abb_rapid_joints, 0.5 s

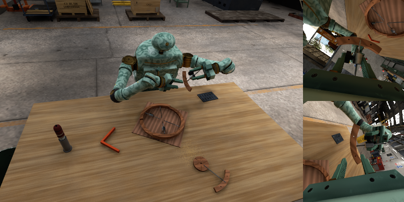R joints 93 26 -41 101 -90 81 -125, 529 16 1041, -13 94 -32, 22 34 91, 42. L joints 115 54 -63 101 -53 78 136, 511 108 1090, -13 -94 -32, 93 0 -38, 46. Torso joints 115. Base. Camera 1286 -383 1631, -71 22 -66, 24 97 6
T_ROB_R: MoveAbsJ [92.7,25.8,-40.8,101.2,-90.2,81.3,-124.9], vmax, fine, tool0;
T_ROB_R: g_MoveTo 42.3;
T_ROB_L: MoveAbsJ [115.0,53.7,-63.4,101.2,-53.1,77.5,136.2], vmax, fine, tool0;
T_ROB_L: g_MoveTo 45.8;
Set_torso [115.4];
Set_base [0.0,0.0,0.0];

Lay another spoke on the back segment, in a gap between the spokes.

T_ROB_R: MoveAbsJ [93.3,24.5,-42.0,102.0,-92.0,79.9,-122.0], vmax, fine, tool0;
T_ROB_L: MoveAbsJ [115.0,53.8,-63.4,101.2,-53.0,77.6,136.0], vmax, fine, tool0;
T_ROB_L: g_MoveTo 35.6;
Set_base [0.0,0.2,0.0];
